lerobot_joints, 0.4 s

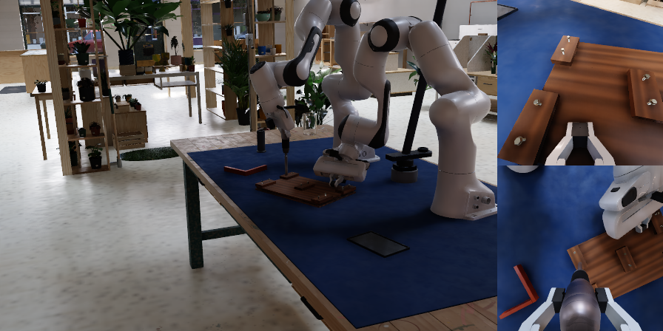R joints 19 0 5 137 10 64 -162, 429 -171 199, -38 0 -92, 0 100 0, 34. L joints 66 31 5 132 -65 62 -17, 314 14 30, 65 49 -58, 60 -80 0, 0. Camera 1181 1678 610, -30 -92 -26, -95 32 -3
{"right_j1.pos": 19.1, "right_j2.pos": 0.4, "right_j3.pos": 4.7, "right_j4.pos": 137.2, "right_j5.pos": 9.6, "right_j6.pos": 63.7, "right_j7.pos": -162.1, "right_grip.pos": 43, "left_j1.pos": 65.9, "left_j2.pos": 31.0, "left_j3.pos": 4.5, "left_j4.pos": 132.5, "left_j5.pos": -65.0, "left_j6.pos": 62.5, "left_j7.pos": -16.9, "left_grip.pos": 0}

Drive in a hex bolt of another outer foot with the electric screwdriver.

{"right_j1.pos": 19.1, "right_j2.pos": 1.0, "right_j3.pos": 4.7, "right_j4.pos": 137.6, "right_j5.pos": 9.7, "right_j6.pos": 62.5, "right_j7.pos": -162.3, "right_grip.pos": 0, "left_j1.pos": 65.8, "left_j2.pos": 31.5, "left_j3.pos": 4.4, "left_j4.pos": 132.4, "left_j5.pos": -65.2, "left_j6.pos": 62.1, "left_j7.pos": -16.7, "left_grip.pos": 0}
